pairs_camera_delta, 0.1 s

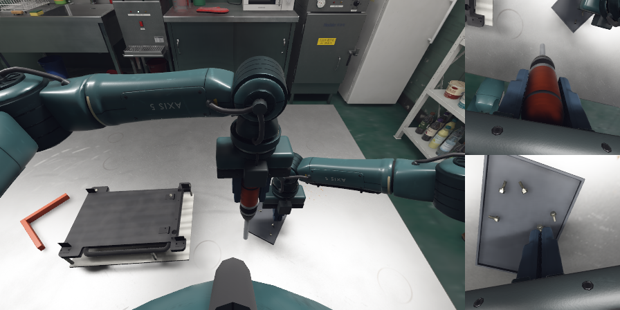R 136 185 673, 0 74 67, 100 -1 1, 2. L 31 72 410, 0 72 69, 100 -2 2, 34. Base. Head 0 44. Camera 1385, 0 -72 -69

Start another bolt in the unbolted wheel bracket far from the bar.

R: position x=-5 y=-11 z=-18 rotation rx=-3.1 ry=-6.2 rz=-1.7 grip=+2 | L: position x=+0 y=-1 z=-1 rotation rx=+0.0 ry=-0.1 rz=+0.1 grip=-10 | base forward=+0 left=+0 turn_left=+0.0
